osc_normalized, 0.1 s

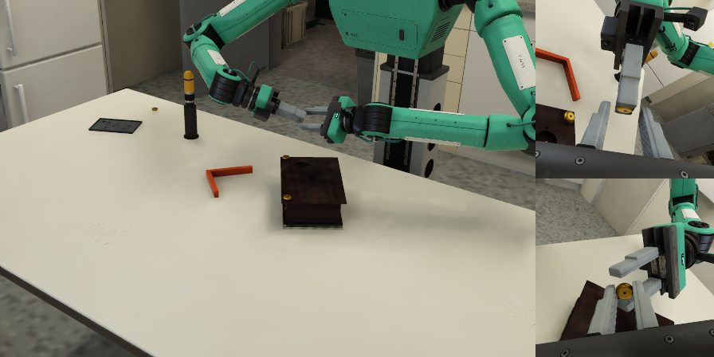R 423 -57 206, -47 81 -34, 49 56 67, 19. L 414 -41 201, -1 -97 -22, -74 -14 66, 34. Base. Camera 1791 862 860, -71 -53 -45, -60 80 1

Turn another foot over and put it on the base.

[0.008, -0.018, 0.007, 0.000, 0.000, 0.000, 1.00, -0.006, 0.020, -0.009, 0.006, 0.014, 0.001, 0.38, 0.000, 0.000, 0.000]
